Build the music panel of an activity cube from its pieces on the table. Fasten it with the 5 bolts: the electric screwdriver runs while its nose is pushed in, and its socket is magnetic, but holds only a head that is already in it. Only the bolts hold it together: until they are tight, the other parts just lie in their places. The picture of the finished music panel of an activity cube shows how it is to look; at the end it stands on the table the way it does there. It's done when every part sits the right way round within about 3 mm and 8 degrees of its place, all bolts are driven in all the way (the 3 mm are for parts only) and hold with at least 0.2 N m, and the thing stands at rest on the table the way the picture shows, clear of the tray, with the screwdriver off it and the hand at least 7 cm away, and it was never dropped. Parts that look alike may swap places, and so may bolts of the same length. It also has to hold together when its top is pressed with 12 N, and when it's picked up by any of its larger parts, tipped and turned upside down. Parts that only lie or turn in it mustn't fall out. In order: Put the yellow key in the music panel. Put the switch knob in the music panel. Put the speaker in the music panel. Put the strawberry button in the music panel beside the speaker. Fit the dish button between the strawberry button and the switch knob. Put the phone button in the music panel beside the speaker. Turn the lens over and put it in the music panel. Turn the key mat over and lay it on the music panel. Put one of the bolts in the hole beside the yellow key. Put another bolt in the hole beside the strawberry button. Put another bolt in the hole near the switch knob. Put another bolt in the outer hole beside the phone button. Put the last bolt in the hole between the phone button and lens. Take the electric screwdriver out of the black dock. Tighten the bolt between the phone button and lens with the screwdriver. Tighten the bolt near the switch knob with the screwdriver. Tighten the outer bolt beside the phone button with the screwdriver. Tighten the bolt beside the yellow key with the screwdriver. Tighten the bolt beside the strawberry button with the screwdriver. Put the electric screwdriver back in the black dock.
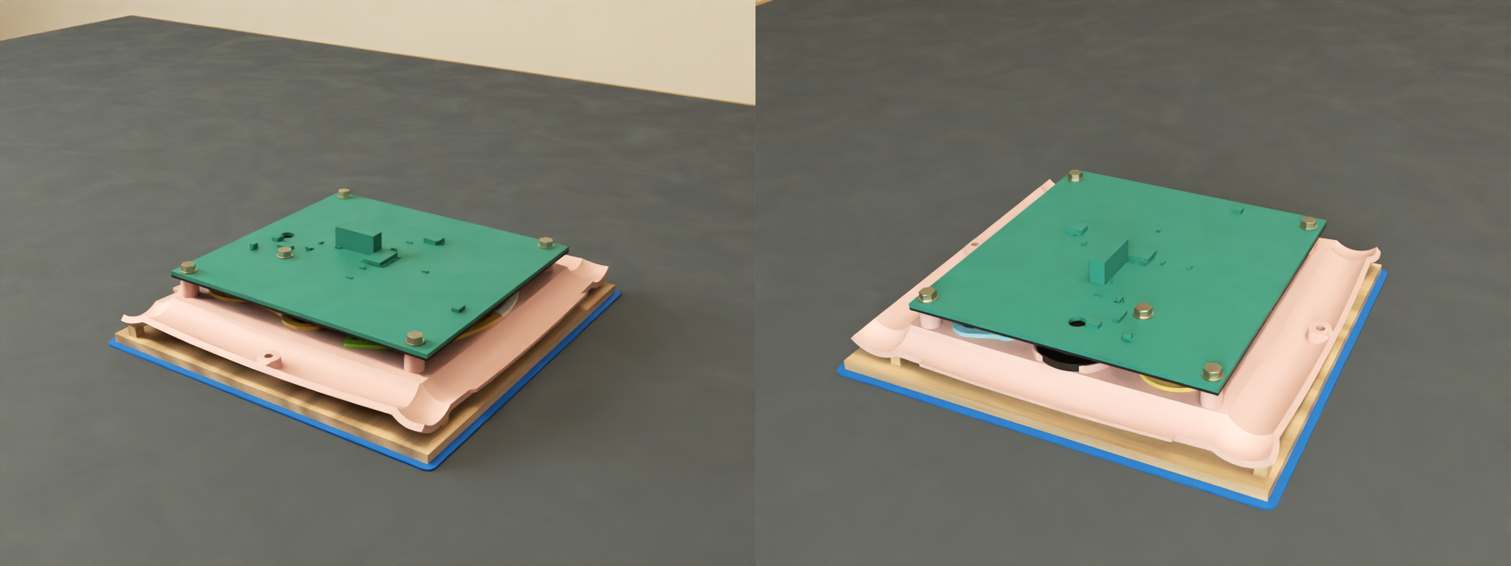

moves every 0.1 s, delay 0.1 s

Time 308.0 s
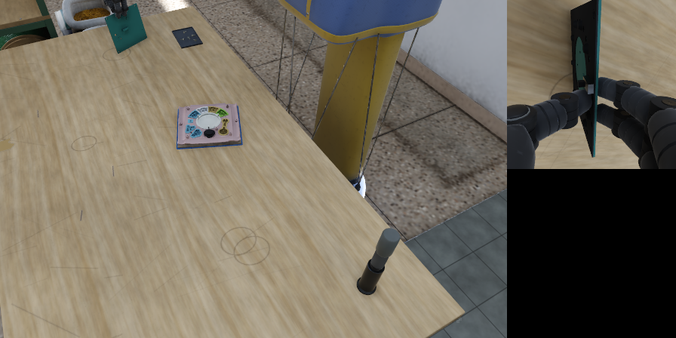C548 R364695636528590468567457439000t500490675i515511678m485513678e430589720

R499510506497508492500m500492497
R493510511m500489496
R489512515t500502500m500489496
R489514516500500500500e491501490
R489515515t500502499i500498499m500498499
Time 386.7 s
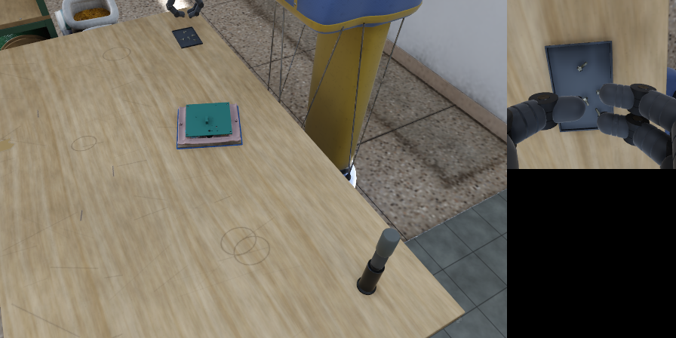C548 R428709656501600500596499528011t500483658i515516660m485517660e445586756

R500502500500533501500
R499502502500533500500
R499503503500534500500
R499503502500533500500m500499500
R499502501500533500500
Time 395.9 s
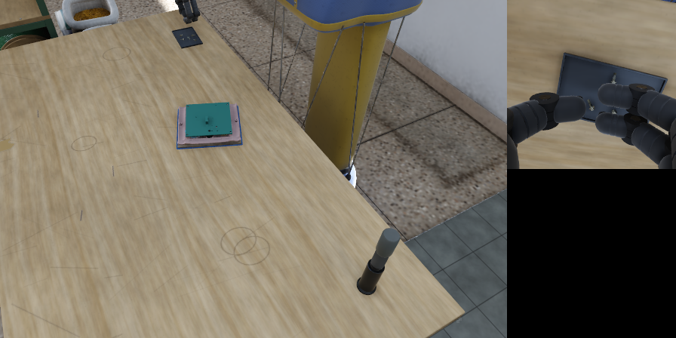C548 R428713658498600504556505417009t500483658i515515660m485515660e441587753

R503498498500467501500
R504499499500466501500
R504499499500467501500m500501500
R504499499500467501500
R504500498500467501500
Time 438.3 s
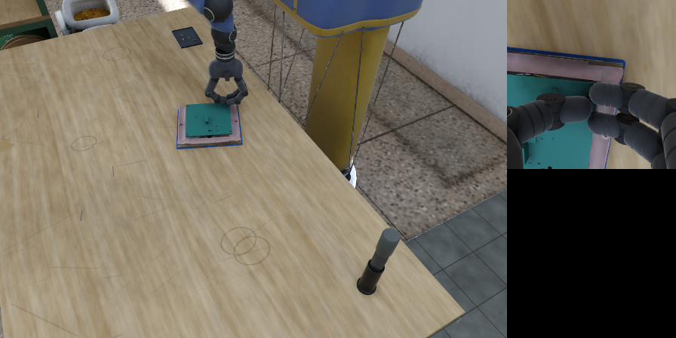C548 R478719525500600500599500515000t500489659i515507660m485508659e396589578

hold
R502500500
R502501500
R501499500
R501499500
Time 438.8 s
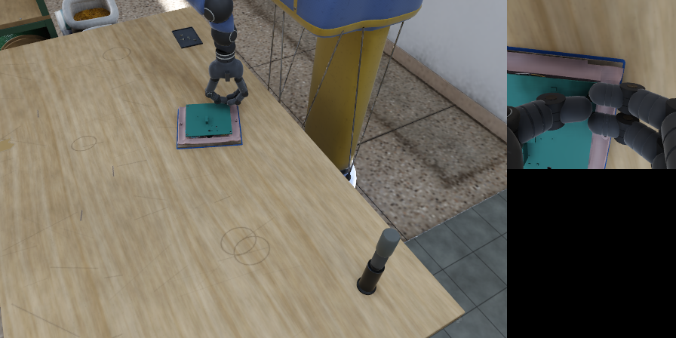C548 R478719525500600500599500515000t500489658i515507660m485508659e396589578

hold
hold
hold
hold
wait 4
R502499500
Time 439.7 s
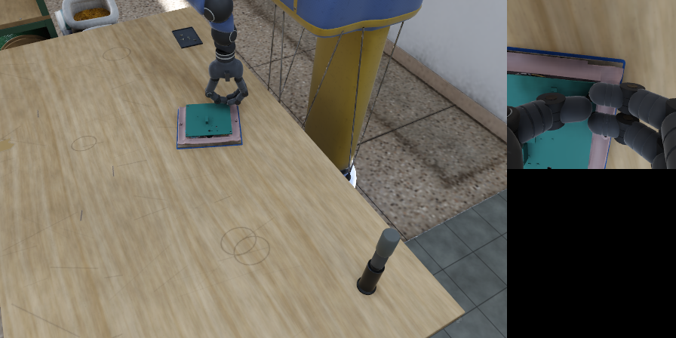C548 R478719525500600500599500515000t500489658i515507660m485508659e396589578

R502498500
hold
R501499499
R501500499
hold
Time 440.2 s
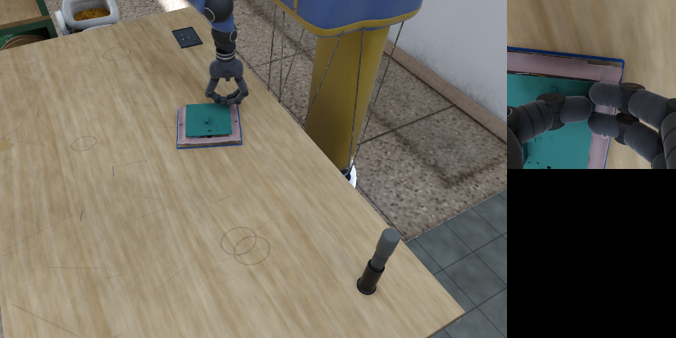C548 R478719525500600500599500515000t500489658i515507660m485508659e396589578

R502500499
R502501499
R501501500
hold
R501500500
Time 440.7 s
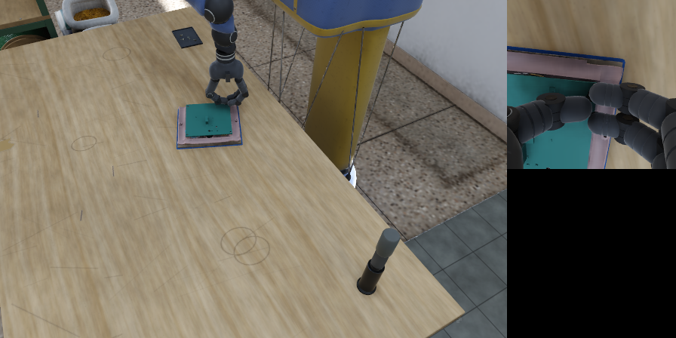C548 R478720525500600500599500515000t500489659i515507660m485508659e396590578

R501501499
R501501499
R501501499
R501501500
hold
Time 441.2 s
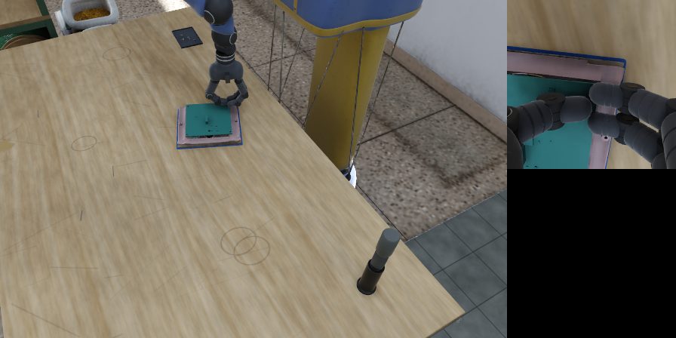C548 R478721525500600500599500515000t500489659i515507660m485508659e396590578

R501500500
R501501500
hold
hold
hold
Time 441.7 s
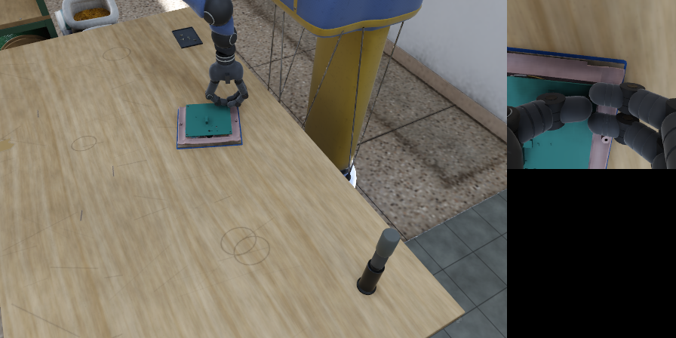C548 R478721525500600500599500515000t500489658i515507660m485508659e396591578

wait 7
Ri500499500
Rt500501500i500499500
Rt500499500i500501500m500501500
Rt500497500i500503500m500503500
Rt500496500i500504500m500504500
Rt500494500i500508500m500507500
Ri500507500
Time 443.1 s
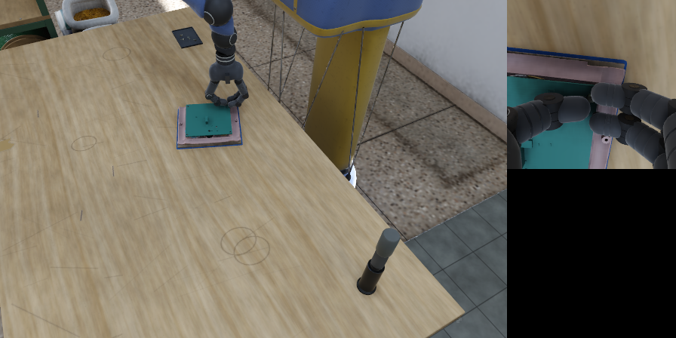C548 R478721525500600500599500515001t500486659i515510660m485510659e396591578

Rm500505501
hold
hold
hold
hold
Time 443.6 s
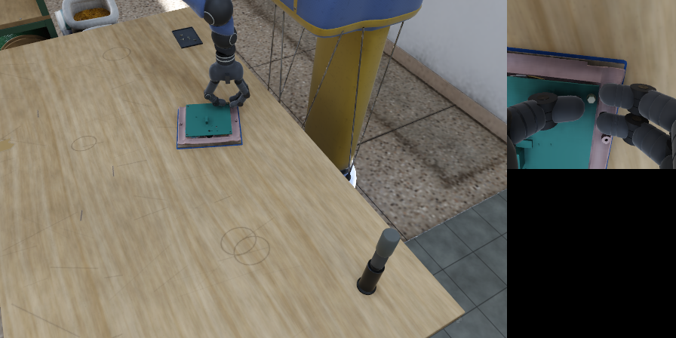C548 R478721525500600500599500515011t500482658i515516660m485516660e396591578

hold
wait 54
R501498499
R501490500
R499482502500498500500
R496481509500493500500
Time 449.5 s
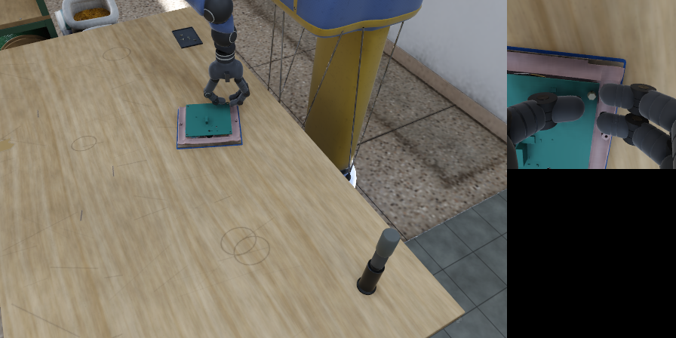C548 R478718525500600500599500516012t500482658i515516660m485516660e396590578

R492486516501489500500
R486492527501486500500
R480497536500486500500e483492543
R477499541500488500500
R476499541500489500500
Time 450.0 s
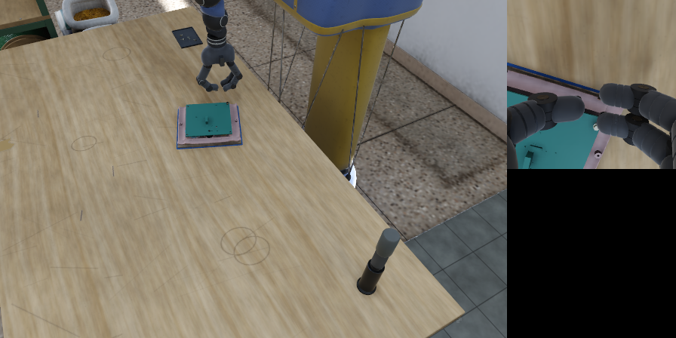C548 R469713539500600500593500538012t500482658i515516660m485516660e390583592

R477501540501489500500
R477499539501487500500e489494554
R477499541500486501500
R478498543500486501500t500501500
R477497543501486500500e496493564
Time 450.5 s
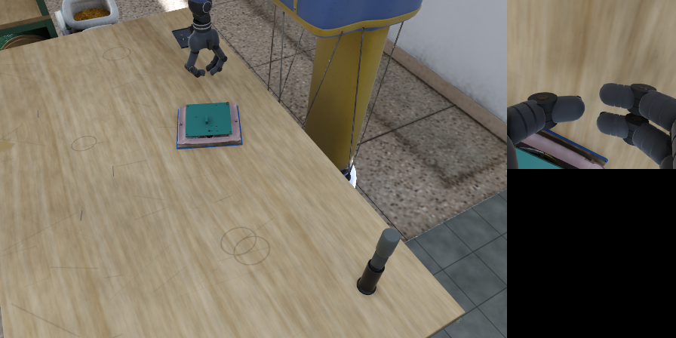C548 R456714562500600499581500559012t500482658i515516660m485516660e383581622

R476499544501485500500
R478499544501485500500
R478500543501486500500e506496569
R478499541500486501500
R478498541500485501500
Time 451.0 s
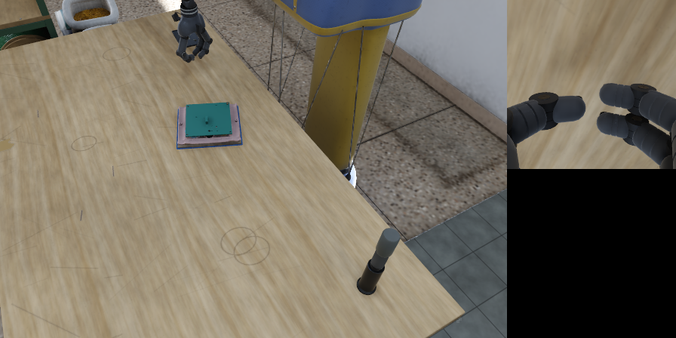C548 R443714587501600500561500579011t500483658i515516660m485516660e384578658

R481499543501485500500e518498568
R484498544501485500500
R487498544500486501500
R489499545500486501500i500499500
R494499547501486501500m500499500e535503565
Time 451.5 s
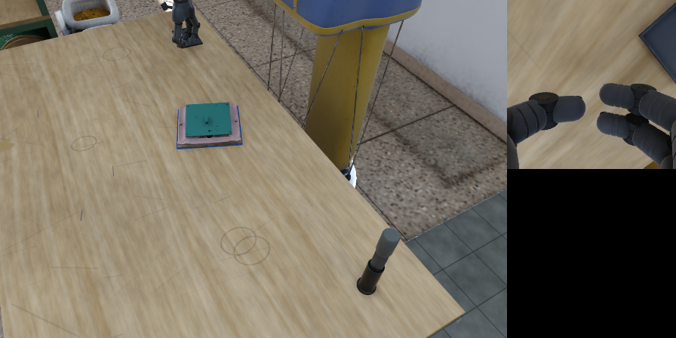C548 R433713611500600499536500593011t500483658i515516660m485516660e395577697

R497498548501486501500
R499501547501486500500e544509564
R500506545501486500500
R500512540501487500500
R499514532501488501500e539522541
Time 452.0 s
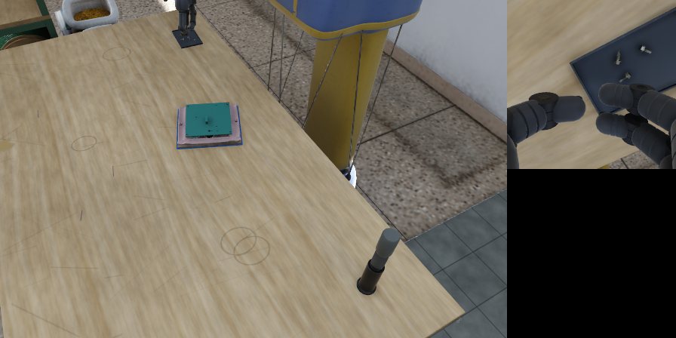C548 R431716638500600499509501600010t500483658i515516660m485515660e417582732

R499513524501490501500
R500510516501493500500
R500504507
hold
hold
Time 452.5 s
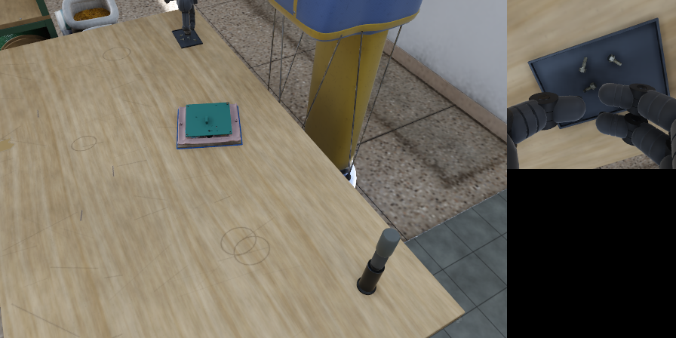C548 R430722647501600500496500600010t500483658i515516660m485515660e430589744

R502499499
hold
hold
hold
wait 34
R500501500
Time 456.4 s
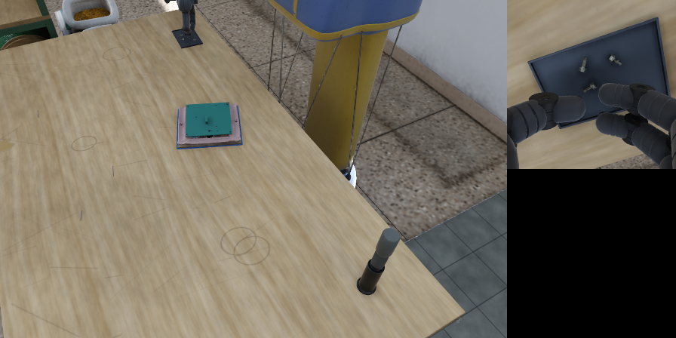C548 R430722647500600500496500600010t500483658i515516660m485515660e430589744

R498507499e503506502
R496512498
R496513499500501501500e500509500
R497511499
R499508500
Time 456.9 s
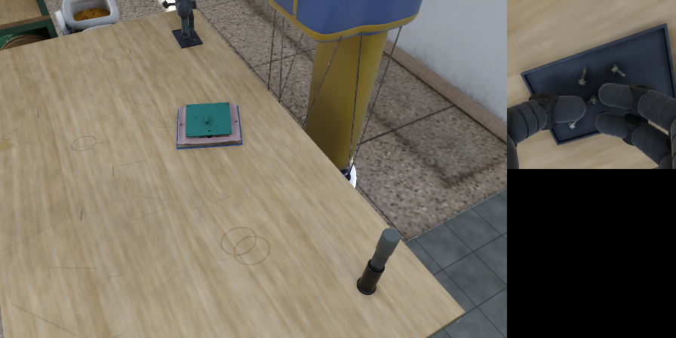C548 R428728647500600500497500600010t500483658i515516660m485515660e428591743

R500505500e504505503
R501503499
hold
hold
hold
hold
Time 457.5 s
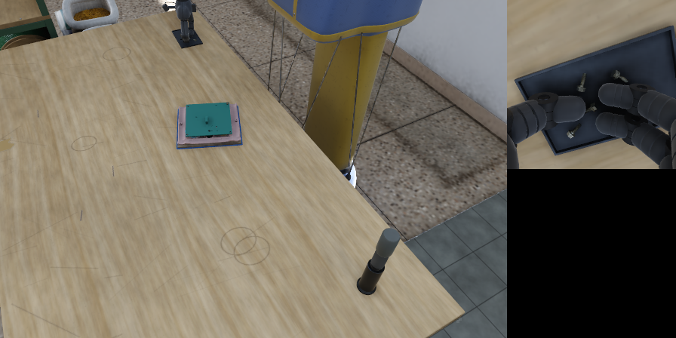C548 R428730647500600500497500600010t500483658i515516660m485515660e428594742

hold
hold
R501498499
R501497498
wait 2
R501499499
hold
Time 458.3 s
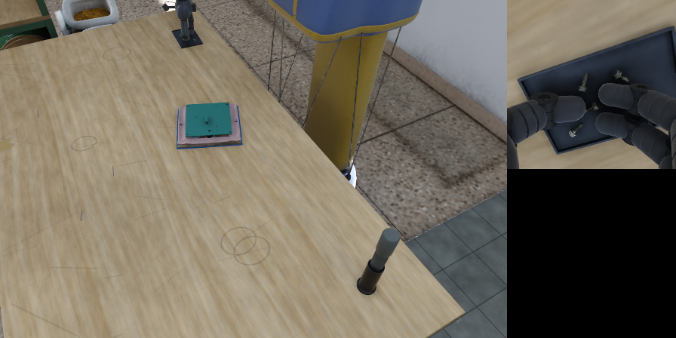C548 R428730647500600500497500600010t500483658i515516660m485515660e428594742

hold
hold
hold
Re506504505
hold
R502502500
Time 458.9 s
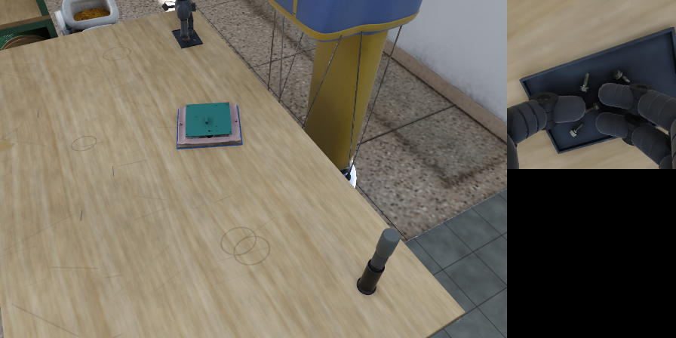C548 R428729646500600500497500600010t500483658i515516660m485515660e428594742

Re506507505
R501499499
R501500500
R500500499e504505504
hold
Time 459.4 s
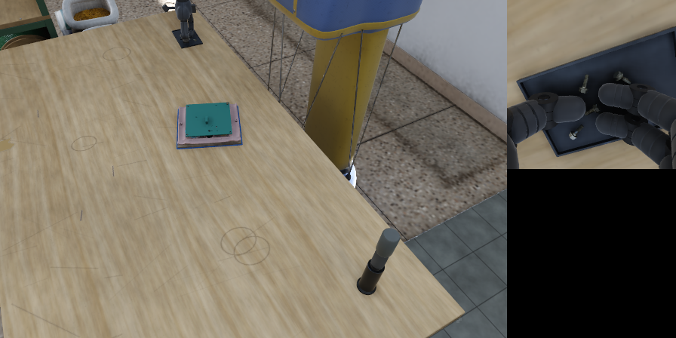C548 R428730646500600500497500600010t500483658i515516660m485515660e428596743

R502499499
R501499499
hold
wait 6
Rt500505500i500495500m500495500
hold
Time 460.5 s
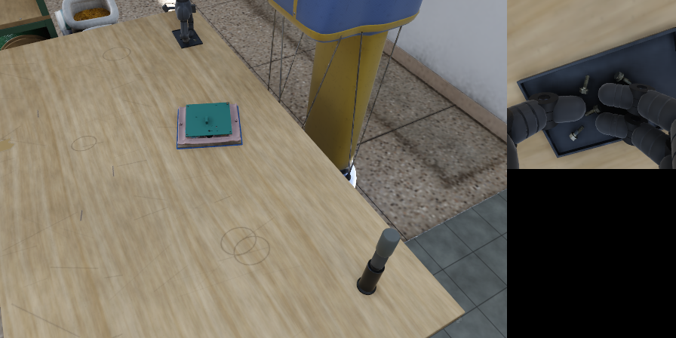C548 R428730646500600500497500600009t500483658i515515660m485515660e429597743

Ri500495500m500495500
Rt500504500i500495500m500495500
R501500500i500496500m500496500
R502497500t500504500
R502497499t500500499
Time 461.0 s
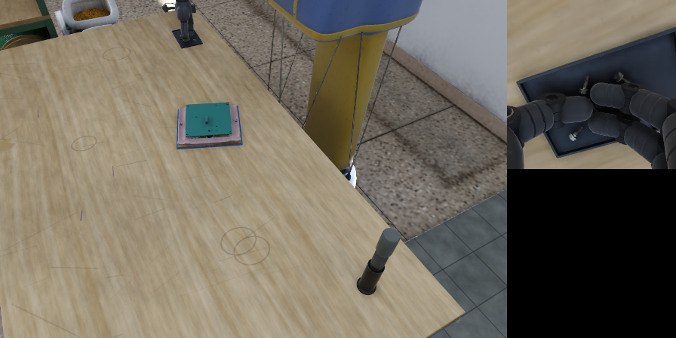C548 R428730646500600500497500600000t500490658i515508660m485508660e429597743

R501502499t500502499i500497499m500498499
Rm500497499
Rt500503499
Rt500501500m500499500
Re509510507
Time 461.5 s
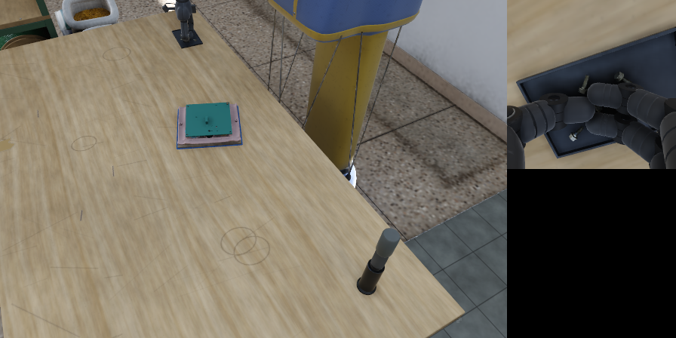C548 R428731646500600500497500600000t500492657i515506659m485506659e429597743

Rm500499500
Rt500501499
hold
Rm500499500
hold
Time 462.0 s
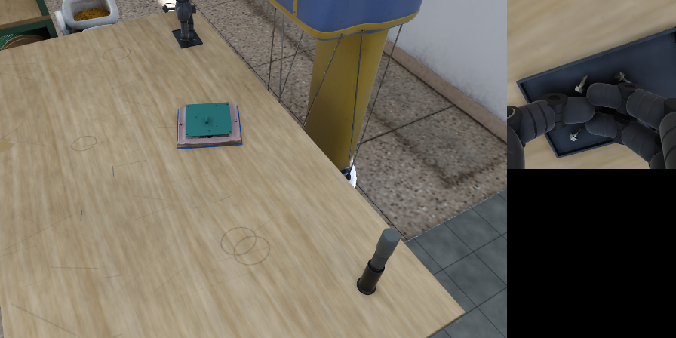C548 R428731646500600500497500600000t500491657i515505659m485505659e430600744

R502493498
R503484495500501500500
R505476487501503501500
R506471479501505501500
R507471469502506501500
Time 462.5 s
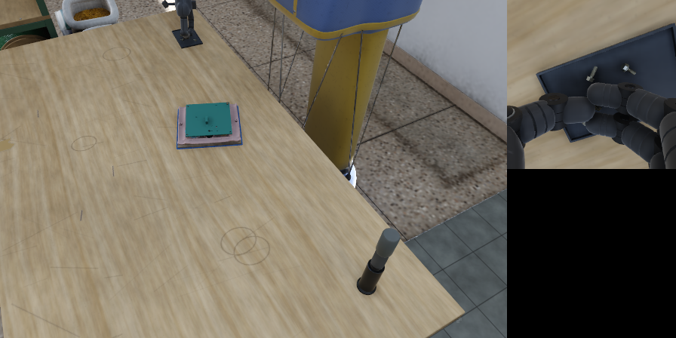C548 R429723642499600500500500600000t500491657i515505659m485505659e429599743

R509474461502508501500e459496458
R511480456502508501500
R513482453502507501500
R512489451503506501500
R511496453502505500500
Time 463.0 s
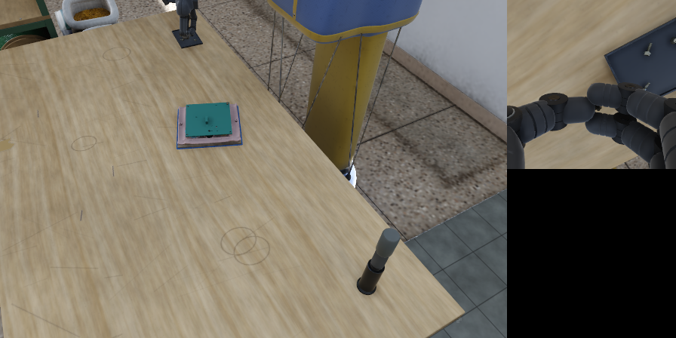C548 R434713621497600504513497599000t500491657i515505659m485505659e407597718

R511497452502505500500
R513498453502506501500
R513498453501506501500e477501433
R513499452501506501500
R512499453501506501500e486492433
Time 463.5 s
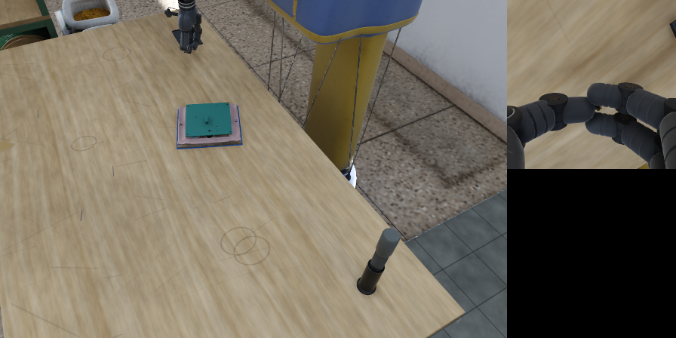C548 R439712594496600507524494597000t500491657i515505659m485505659e388599677

R511498455501506500500e489474432
R510498457501505500500e494468435
R511498456501506501500
R511497454501506501500e501494445
R514501455502506500500e505486440
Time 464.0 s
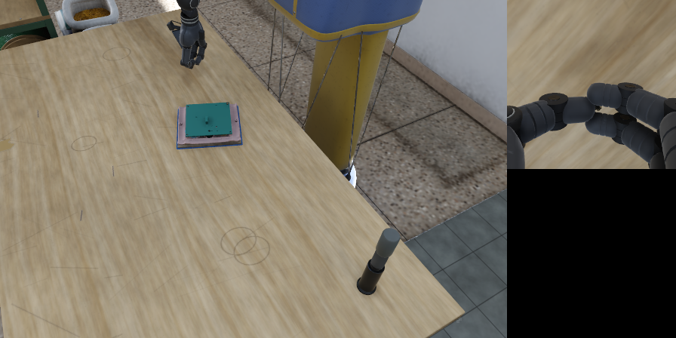C548 R445712569495599511536491593000t500491657i515505659m485505659e382589637

R513498455501506500500e509474438
R514497454501506500500e512471440
R514499454501506500500e517468439
R513502454501506501500e519478445
R512500453501506500500
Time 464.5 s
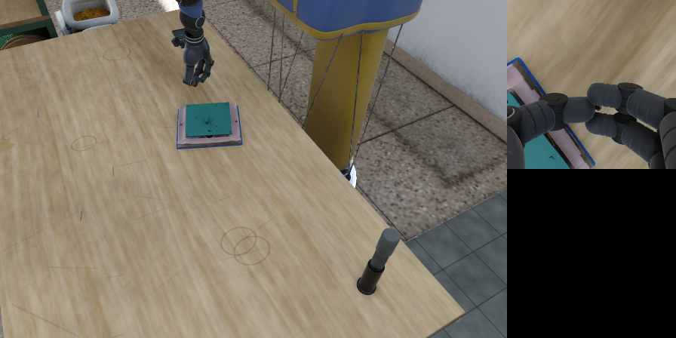C548 R452713543496599515547488588000t500491657i515505659m485505659e389575599

R512497452501507500500
R512497453501506500500e516503461
R512498451501505500500e521496457
R510500452501505501500e526486456
R510503458501505501500
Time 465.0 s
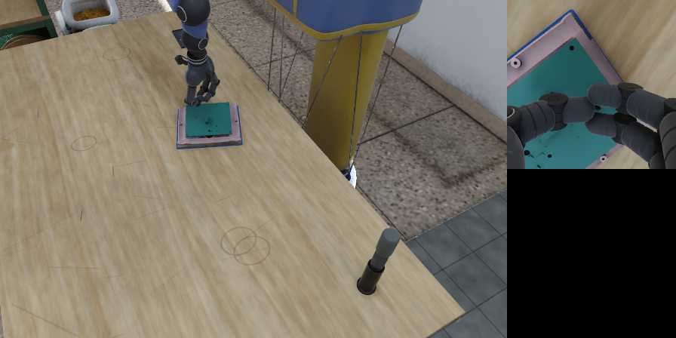C548 R458712517498598519556485581000t500491657i515505659m485505659e399573574

R508503466500505500500e516504474
R505504476500504500500
R503505484500504500500
R503503493
hold
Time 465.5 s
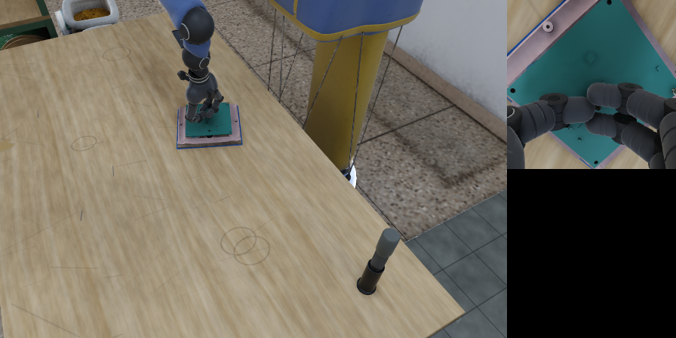C548 R461715502499598521563484576000t500491657i515505659m485505659e408573559

R501499500
hold
hold
hold
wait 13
R501503500
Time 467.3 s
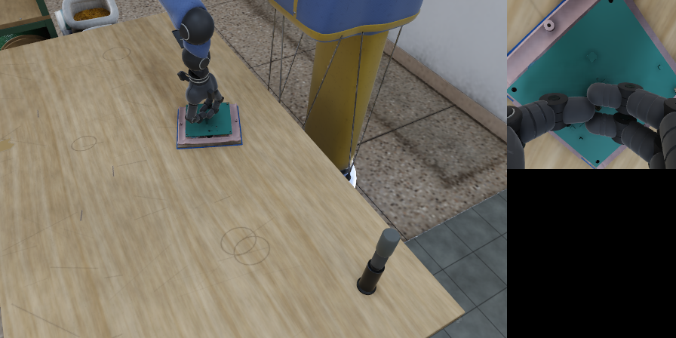C548 R461715502499598521563484576000t500491657i515505659m485505659e408573559

R501507501500500501500
R501508501
R501507500
R501504500
hold
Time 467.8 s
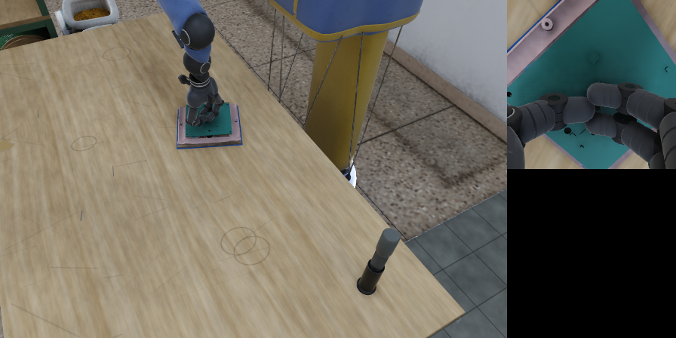C548 R460719502499598521563485576000t500491657i515505659m485505659e408576558

hold
R501499500
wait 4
R501500500
R501501500
hold
R501499500
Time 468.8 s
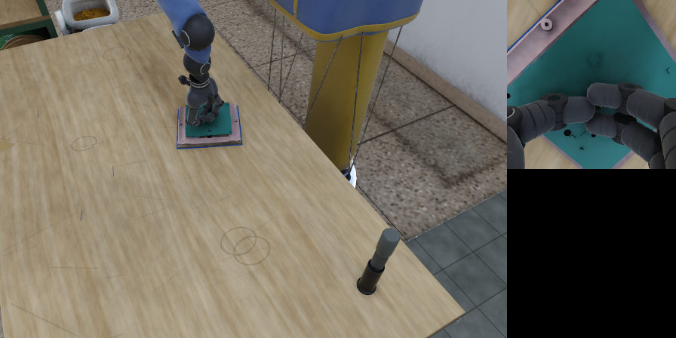C548 R460719502499598521563485576000t500491657i515505659m485505659e408577558

hold
hold
hold
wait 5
Rt500501500i500500499m500501500
Rt500497500i500504500m500505500
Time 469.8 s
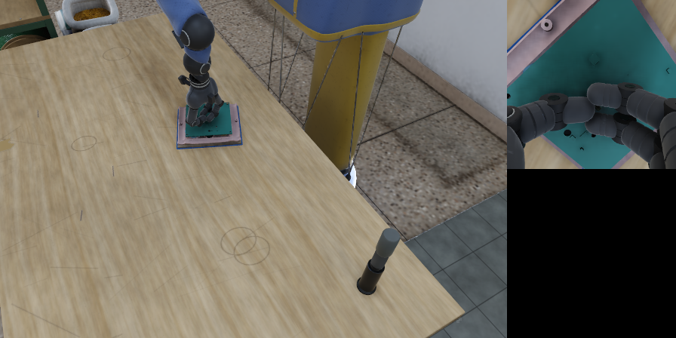C548 R460719502499598521563485576000t500491657i515505659m485505659e408577558

Rt500493501i500509501m500509501
Rt500491501i500510501m500510501
hold
Rt500495501
Rt500498501
